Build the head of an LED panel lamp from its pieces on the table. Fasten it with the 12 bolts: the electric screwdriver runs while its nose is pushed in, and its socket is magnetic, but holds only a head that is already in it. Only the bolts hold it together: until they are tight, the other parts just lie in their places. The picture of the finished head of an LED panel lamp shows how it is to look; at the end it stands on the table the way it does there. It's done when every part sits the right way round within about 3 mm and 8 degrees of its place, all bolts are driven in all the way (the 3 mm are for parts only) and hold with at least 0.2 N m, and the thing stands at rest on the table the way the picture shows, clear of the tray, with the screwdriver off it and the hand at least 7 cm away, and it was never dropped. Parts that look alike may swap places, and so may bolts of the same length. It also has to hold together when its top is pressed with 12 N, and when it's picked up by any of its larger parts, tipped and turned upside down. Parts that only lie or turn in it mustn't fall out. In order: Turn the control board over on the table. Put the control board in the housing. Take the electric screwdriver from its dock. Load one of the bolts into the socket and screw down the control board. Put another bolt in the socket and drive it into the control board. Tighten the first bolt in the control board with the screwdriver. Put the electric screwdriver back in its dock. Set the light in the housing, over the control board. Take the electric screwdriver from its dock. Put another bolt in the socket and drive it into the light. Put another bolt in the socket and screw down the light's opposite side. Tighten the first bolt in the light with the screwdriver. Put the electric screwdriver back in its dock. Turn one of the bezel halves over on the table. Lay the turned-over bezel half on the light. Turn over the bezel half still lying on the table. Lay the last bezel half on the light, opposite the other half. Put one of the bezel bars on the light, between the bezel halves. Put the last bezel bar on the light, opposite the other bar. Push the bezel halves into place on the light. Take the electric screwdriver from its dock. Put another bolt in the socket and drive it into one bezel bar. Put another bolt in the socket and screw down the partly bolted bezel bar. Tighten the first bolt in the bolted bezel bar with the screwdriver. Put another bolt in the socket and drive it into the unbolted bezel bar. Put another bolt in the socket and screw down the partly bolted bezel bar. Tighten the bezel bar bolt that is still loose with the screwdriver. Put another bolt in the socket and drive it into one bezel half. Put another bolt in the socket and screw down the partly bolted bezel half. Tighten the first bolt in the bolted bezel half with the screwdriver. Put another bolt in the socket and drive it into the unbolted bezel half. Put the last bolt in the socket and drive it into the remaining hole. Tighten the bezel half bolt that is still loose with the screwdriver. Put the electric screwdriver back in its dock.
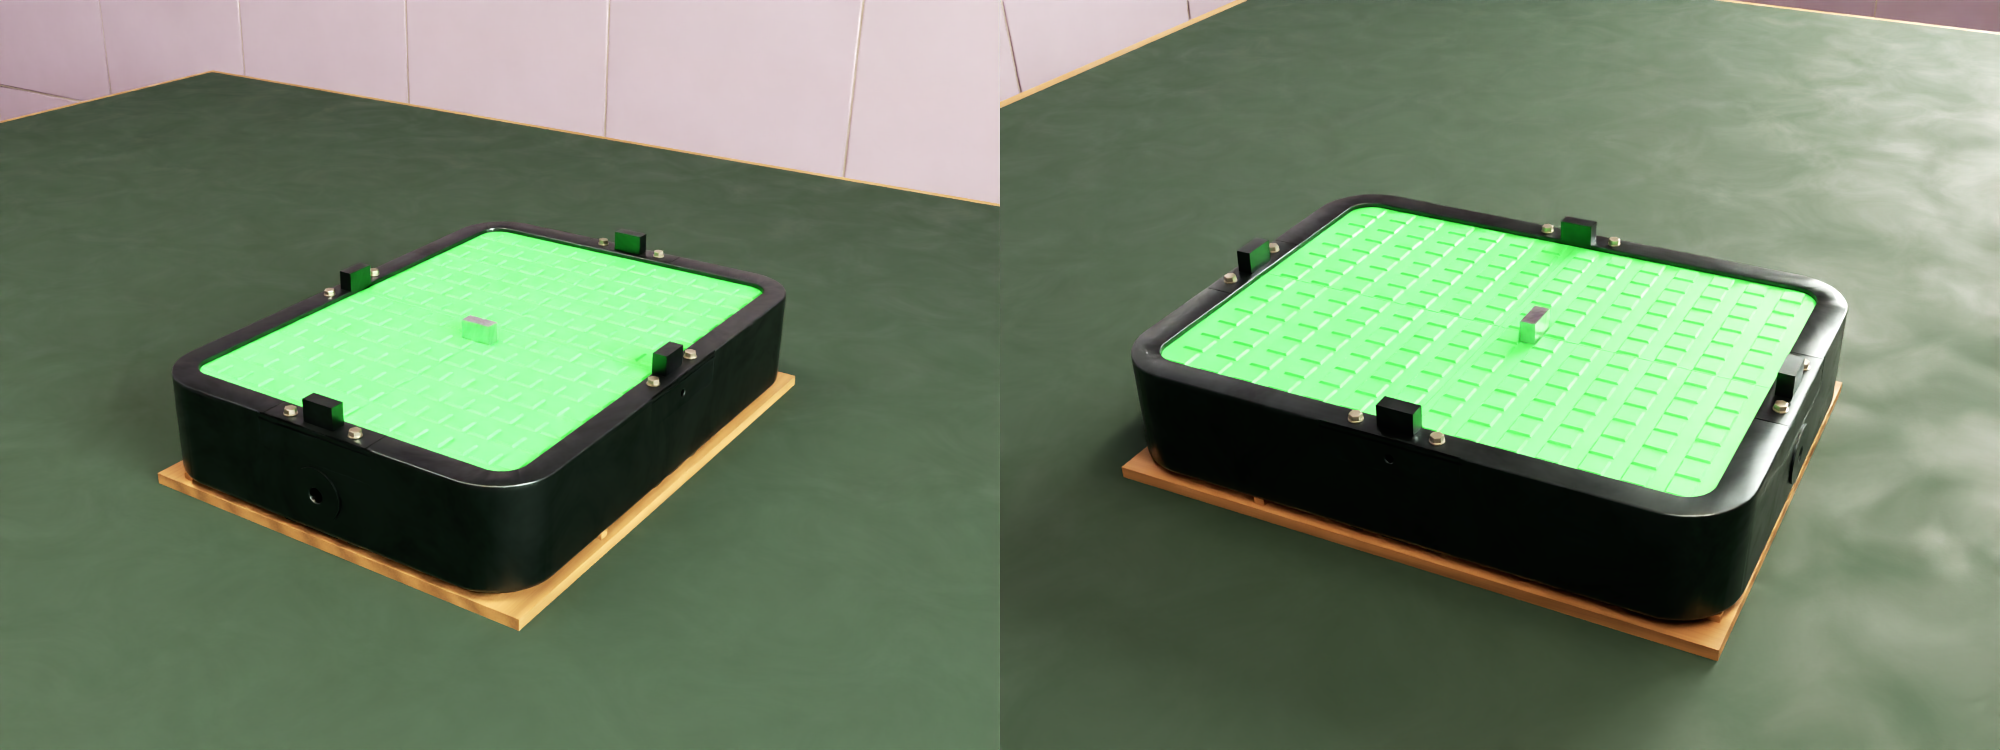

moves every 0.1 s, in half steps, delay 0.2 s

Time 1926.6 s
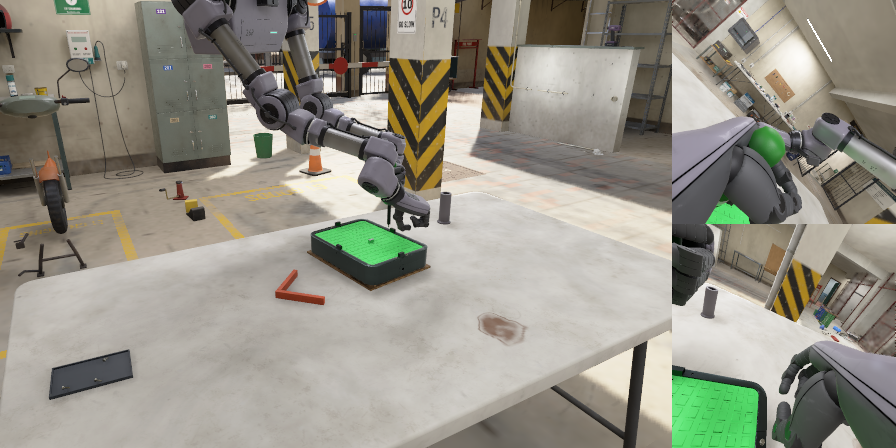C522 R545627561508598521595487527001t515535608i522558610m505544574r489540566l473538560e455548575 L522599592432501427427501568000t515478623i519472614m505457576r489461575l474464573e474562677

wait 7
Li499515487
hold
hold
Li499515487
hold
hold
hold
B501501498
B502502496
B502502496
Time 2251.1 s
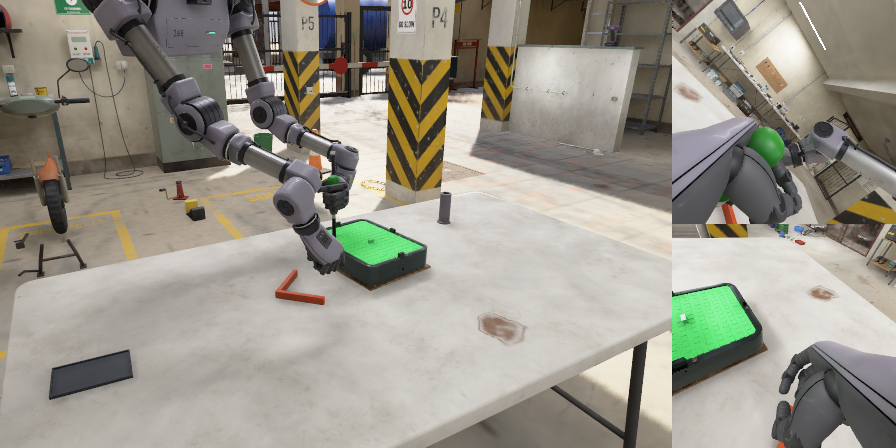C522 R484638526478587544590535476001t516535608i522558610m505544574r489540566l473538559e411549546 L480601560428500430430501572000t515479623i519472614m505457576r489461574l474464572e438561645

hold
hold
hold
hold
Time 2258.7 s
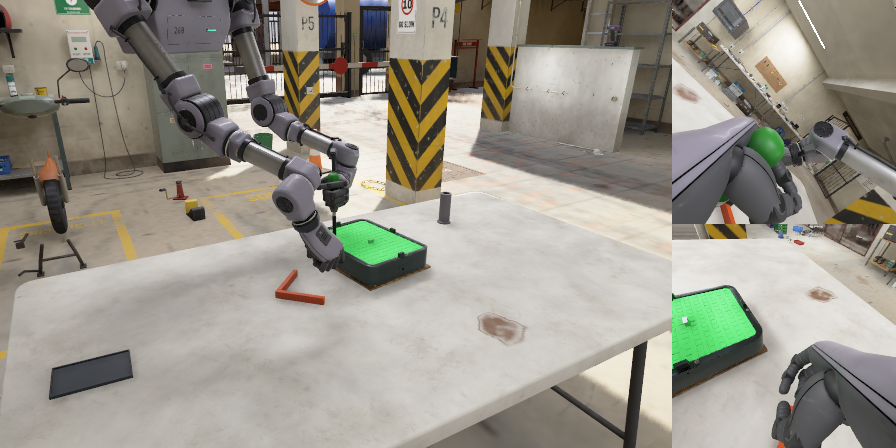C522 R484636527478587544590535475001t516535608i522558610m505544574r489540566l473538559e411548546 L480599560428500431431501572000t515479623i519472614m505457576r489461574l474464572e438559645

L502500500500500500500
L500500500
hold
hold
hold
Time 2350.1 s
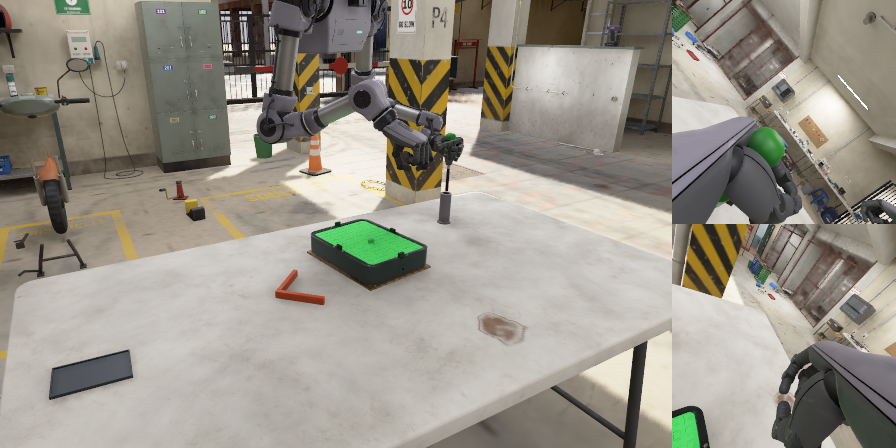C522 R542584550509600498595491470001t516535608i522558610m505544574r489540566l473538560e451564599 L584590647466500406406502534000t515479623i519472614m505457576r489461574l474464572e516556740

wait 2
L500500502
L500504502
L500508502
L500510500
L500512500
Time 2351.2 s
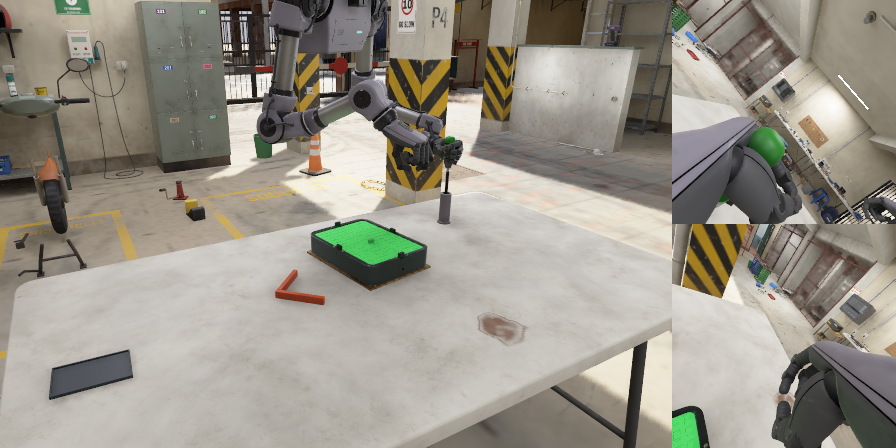C522 R542584550509600498595491470001t516535608i522558610m505544574r489540566l473538560e451564599 L583593648466500406406502534000t515479623i519472614m505457576r489461574l474464572e516557738

L500512502
L500510502
hold
L502504500
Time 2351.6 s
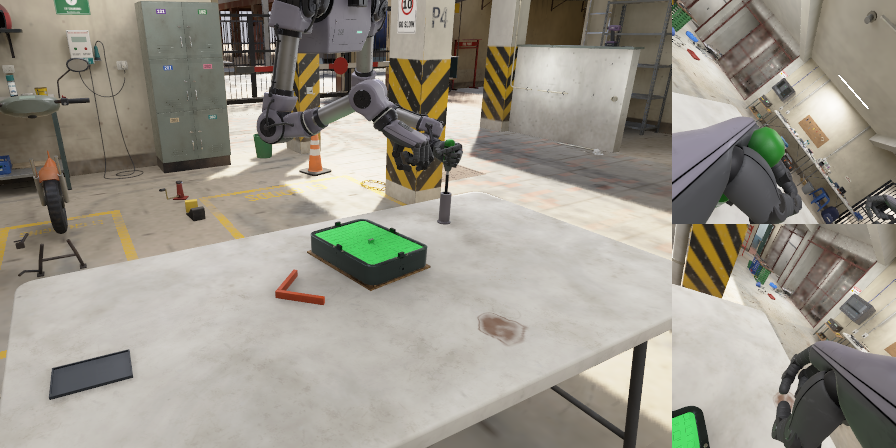C522 R542584550509600498595491470001t516535608i522558610m505544574r489540566l473538560e451564599 L583596648466499406406502534000t515479623i519472614m505457576r489461574l474464572e517557737

hold
L500500500
hold
hold
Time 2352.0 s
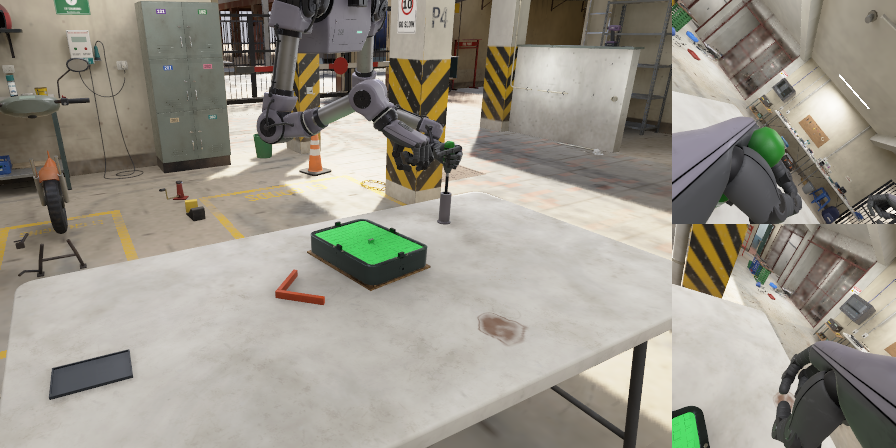C522 R542584550509600498595491470001t516535608i522558610m505544574r489540566l473538560e450564599 L583596648466500406406502534000t515479623i519472614m505457576r489461574l474464572e517558736

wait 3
L500508500
L500520500
L502538500
L502552500
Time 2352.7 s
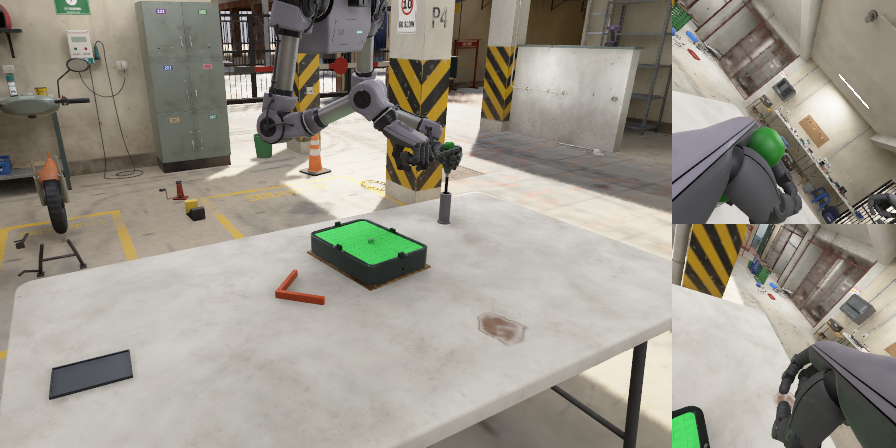C522 R542584550509600498595491470001t516535608i522558610m505544574r489540566l473538560e450564599 L583599648466500406406502534000t515479623i519473614m505457576r489461574l474464572e517558735

L500562498
L500562498
L500550498
L500532500502502499500
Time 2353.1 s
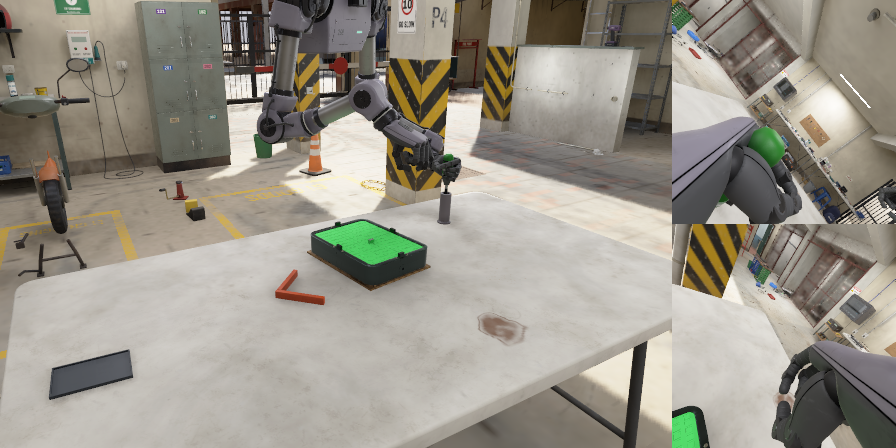C522 R542584550509600498595491470001t516535608i522558610m505544574r489540566l473538560e451564599 L583611648466499406406502534000t515479623i519473614m505457576r489461574l474464572e522561728

L500518502
hold
hold
hold
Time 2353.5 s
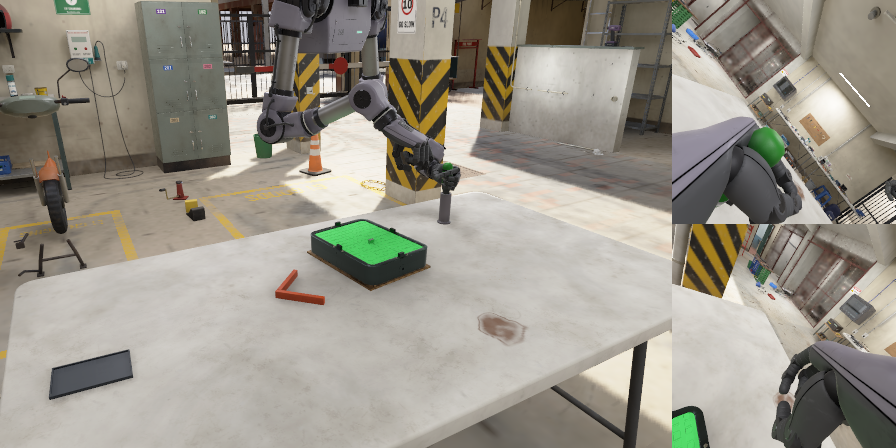C522 R542584550509600498595491470001t516535608i522558610m505544574r489540566l473538560e451564599 L583616648465499406406502535000t515479623i519473614m505457576r489461574l474464572e525562725

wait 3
L502500500
L502502499
L502504500
L502506500
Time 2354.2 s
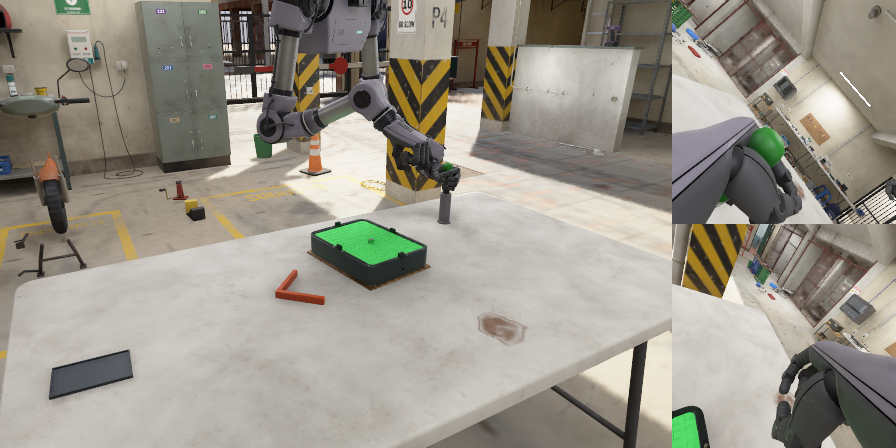C522 R542584550509600498595491470001t516535608i522558610m505544574r489540566l473538560e450564599 L583616648465500406406502535000t515479623i519473614m505457576r489461574l474464572e526562724

L501508502
L502508500
L500508500
L500498500
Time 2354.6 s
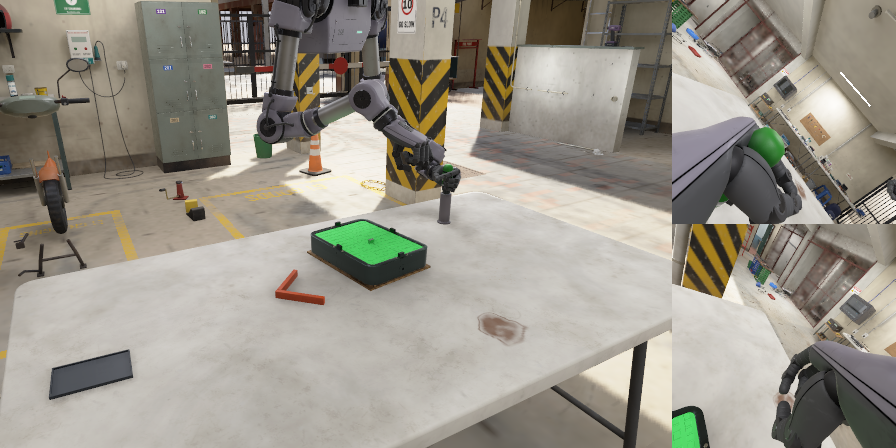C522 R542584550509600498595491470001t516535608i522558610m505544574r489540566l473538560e451564599 L584617648465499406406502535000t515479623i519473614m505457576r489461574l474464572e527562723

hold
hold
hold
hold
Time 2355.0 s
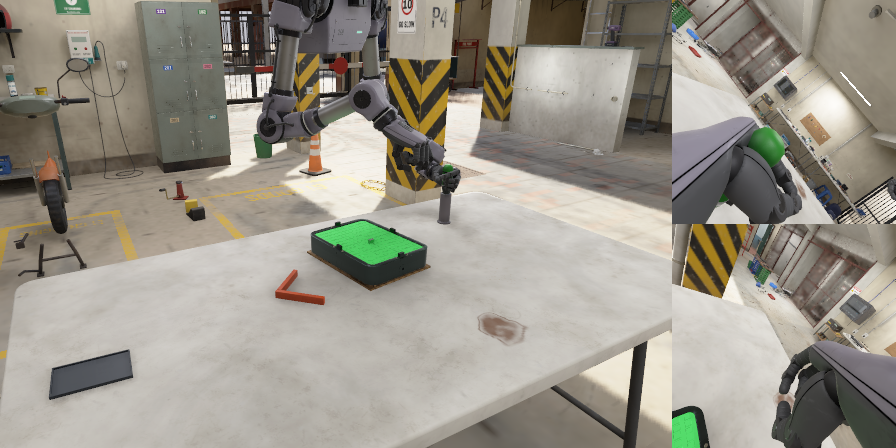C522 R542584550509600498595491470001t516535608i522558610m505544574r489540566l473538560e450564599 L583617648465500406406502535000t515479623i519473614m505457576r489461574l474464572e527562724

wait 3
L502502500500500500500t504482497i499511490r500500494l500499490
Lt503486498i499507494m500501497
Lt503493501i501487508m500500509r500500498l500500491
Lt502510503i504456515m500486533r500496520l500500504
Lt500527501i506433511m500456547r498468544l497485528
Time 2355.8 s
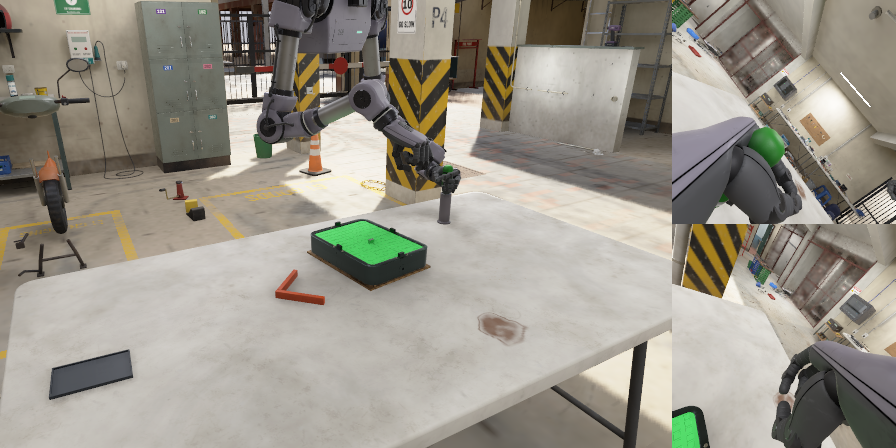C522 R542584550509600498595491470001t516535608i522558610m505544574r489540566l473538560e451564599 L584618648465499406406502535000t515478624i519469616m505458578r489461575l474464572e527562723

Lt499531498i506441501m500446535r496441544l491453536
Lm500458514r496445523l488441522
L499498498t500509497i501487496m500481501l490454501
Lt500503499m500488500r499486498l496481495
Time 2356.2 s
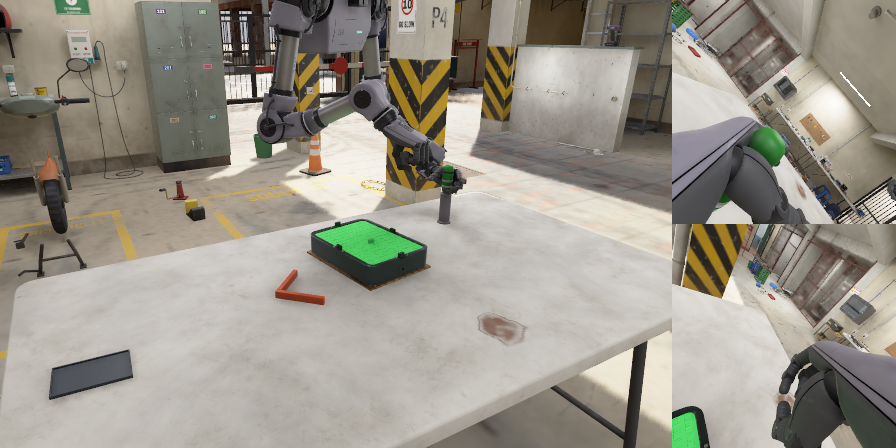C522 R542584550509600498595491470001t516535608i522558610m505544574r489540566l473538560e451564599 L584617648465499406406502535094t515511623i526398626m505405626r485408624l465421610e527562723

Lr499492498l499495498
Lt500499500i500499500l499496498
Li500501501
Li500500501
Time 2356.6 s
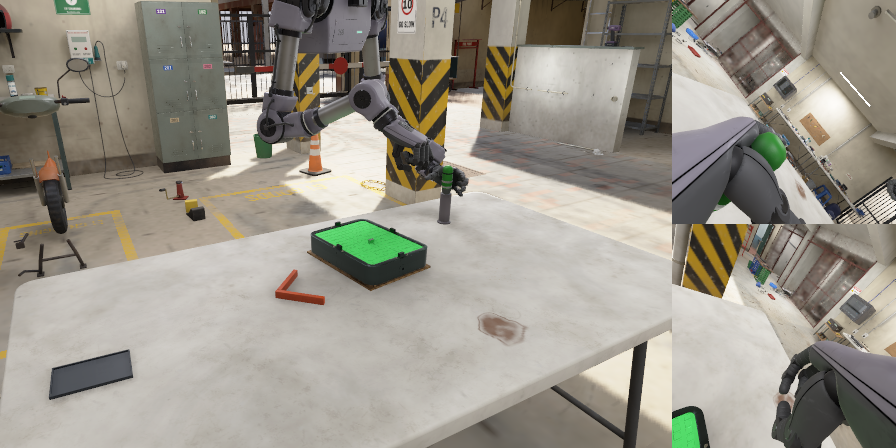C522 R542584550509600498595491470001t516535608i522558610m505544574r489540566l473538560e451564599 L584617648465499406406502535096t515514622i526394624m505394626r484394622l461400604e527562723

hold
L500500500t500500501
L501500502
L503500511
L505500520
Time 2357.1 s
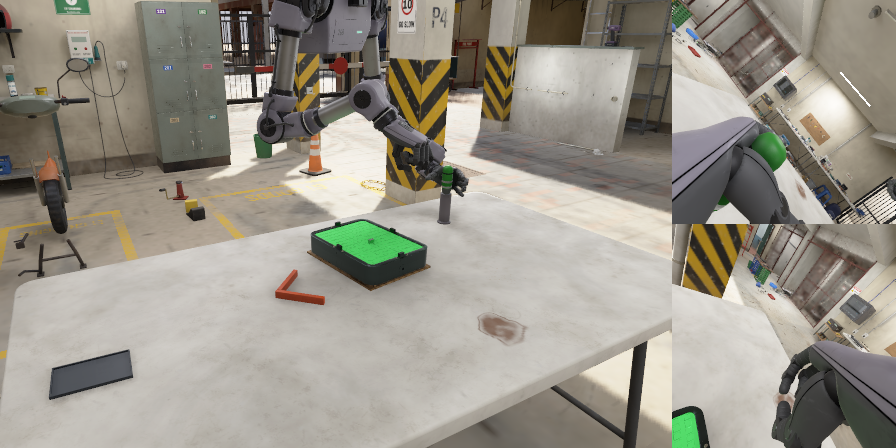C522 R542584550509600498595491470001t516535608i522558610m505544574r489540566l473538560e450564599 L584617648465499406406502535096t515513623i526396625m505394626r484394621l460398603e527562724

L512500534
L517500547
L524502561
L526502570
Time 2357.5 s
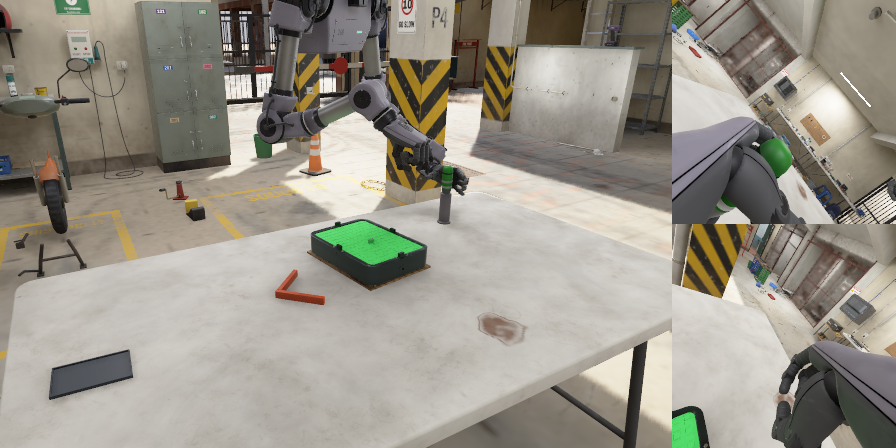C522 R542584550509600498595491470001t516535608i522558610m505544574r489540566l473538560e450564599 L586617653465500406406502535096t515512623i526396625m505394626r484394621l460398603e530561727

L525500566
L521500559
L515500539
hold
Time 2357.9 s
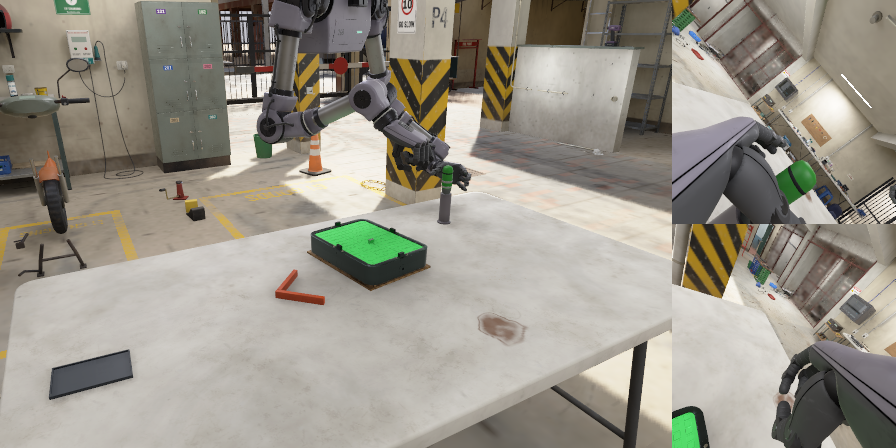C522 R542584550509600498595491470001t516535608i522558610m505544574r489540566l473538560e450564599 L591617668465500406406502535096t515512623i526396625m505394626r484394621l460398603e537558732

L501500502
hold
hold
hold
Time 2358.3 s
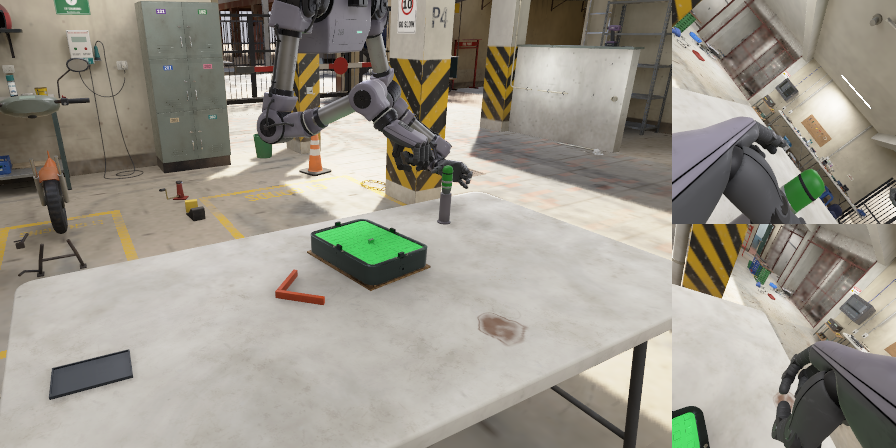C522 R542584550509600498595491470001t516535608i522558610m505544574r489540566l473538560e450564599 L592617671465500406406502535096t515512623i526396625m505394626r484394621l460398603e538557732

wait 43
Rt500497501i500503500
Rt500493501i501506500
Rt500490502i501509500
Rt500489500i501510500
Rt500490500i501511500
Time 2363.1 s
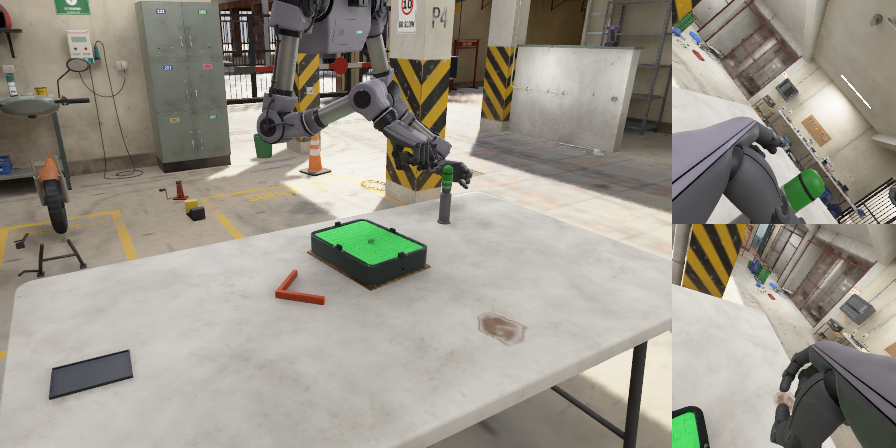C522 R542584550509600498595491470010t516529609i522564610m505544574r489540566l473538560e451564599 L592617671465500406406502535096t515512623i526396625m505394626r484394621l460398603e538557732

Rt500489500i501511501
Rt500489505i501511506
Rt500489509i501509509
Rt500489513i501510513
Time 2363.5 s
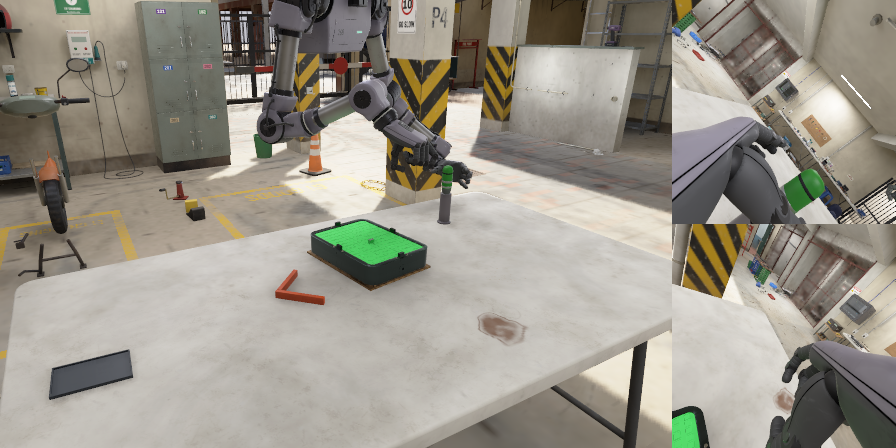C522 R542584550509600498595491470031t516515611i524579612m505544574r489540566l473538560e451564599 L592617671465500406406502535096t515512623i526396625m505394626r484394621l460398603e538557732

Rt500491509i501508509
Rt500490505i501508505
Rt500491502i501510501
Rt500491501i501511500
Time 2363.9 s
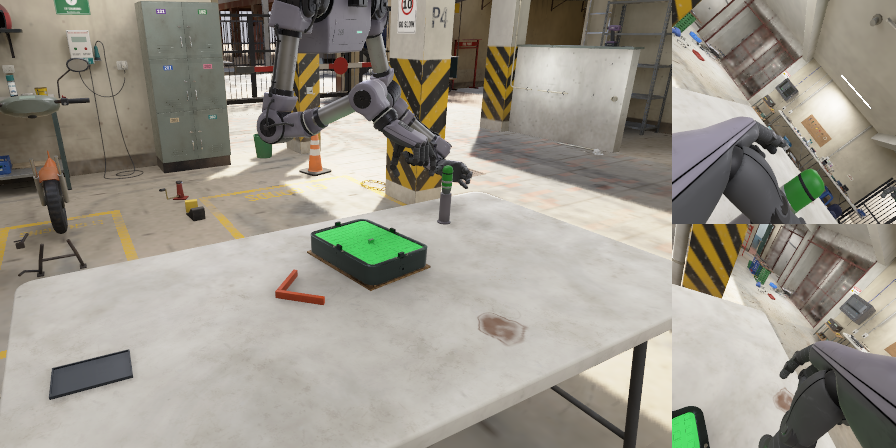C522 R542584550509600498595491470051t515501624i525592625m505544574r489540566l473538560e451564599 L592617671465500406406502535096t515512623i526396625m505394626r484394621l460398603e538557732

Rt500491499i501509499
Rt500493498
hold
hold
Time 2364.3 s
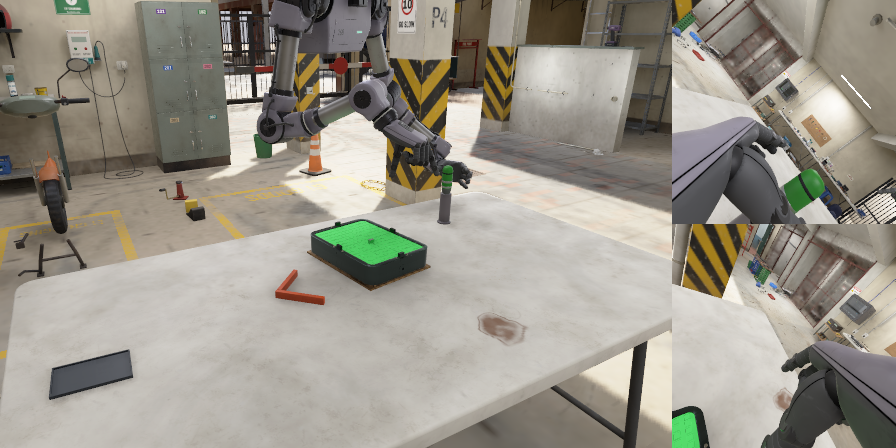C522 R542584550509600498595491470069t515490624i526604625m505544574r489540566l473538560e451564599 L592617671465500406406502535096t515512623i526396625m505394626r484394621l460398603e538557732

hold
hold
hold
hold
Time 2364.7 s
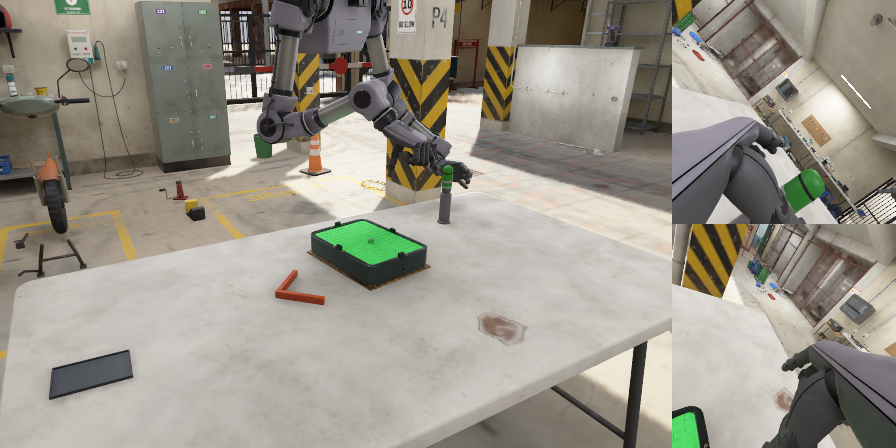C522 R542584550509600498595491470072t515488623i526605625m505544574r489540566l473538560e451564599 L592617671465500406406502535096t515512623i526396625m505394626r484394621l460398603e538557732

hold
hold
hold
hold
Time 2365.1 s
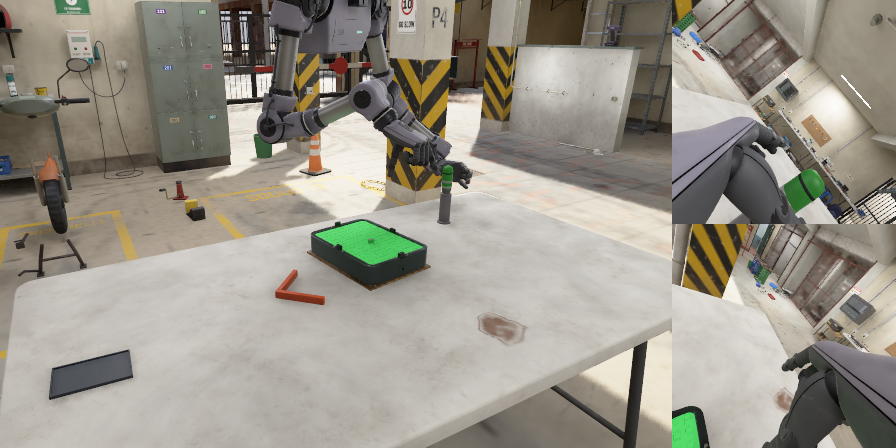C522 R542584550509600498595491470072t515488623i526605625m505544574r489540566l473538560e451564599 L592617671465500406406502535096t515512623i526396625m505394626r484394621l460398603e538557732

done
